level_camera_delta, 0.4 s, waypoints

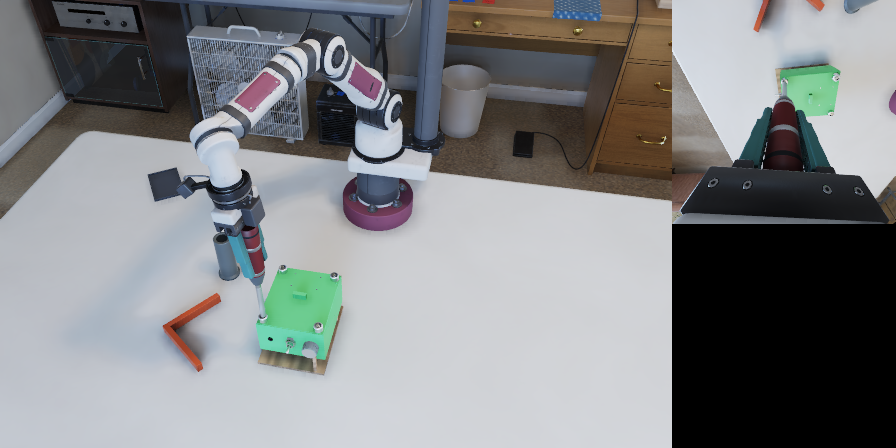R -165 770 743, 13 99 -6, 41 0 91, 34. Camera 1787, -2 68 73, 100 3 0

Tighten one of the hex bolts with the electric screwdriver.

R499500500500500500490
